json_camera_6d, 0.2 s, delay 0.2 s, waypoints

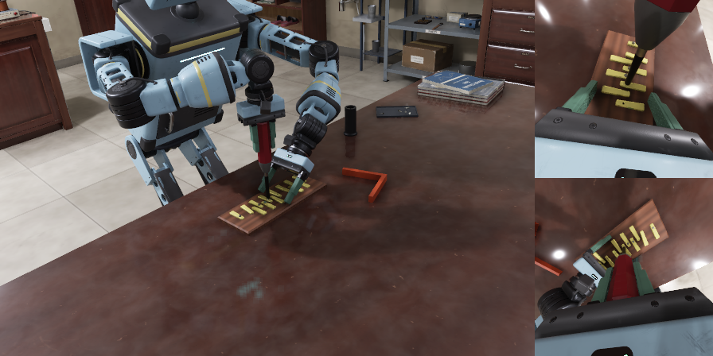R -9 -85 1291, 8 87 48, -92 25 -31, 33. L 22 42 1383, -48 86 -15, -71 -29 64, 90. Base. Camera 731, -8 -87 -48
{"right": {"position": [-0.009, -0.085, 1.291], "rotation": [0.395, 0.416, -0.819, -0.916, 0.253, -0.312], "gripper": 0.033}, "left": {"position": [0.022, 0.042, 1.383], "rotation": [-0.513, -0.417, -0.750, -0.708, -0.288, 0.644], "gripper": 0.090}, "base": [0.000, 0.000, 0.000]}

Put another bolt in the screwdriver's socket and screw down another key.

{"right": {"position": [-0.009, -0.081, 1.292], "rotation": [0.385, 0.420, -0.822, -0.920, 0.248, -0.305], "gripper": 0.000}, "left": {"position": [0.022, 0.047, 1.387], "rotation": [-0.514, -0.417, -0.750, -0.706, -0.291, 0.646], "gripper": 0.090}, "base": [0.000, 0.000, 0.000]}
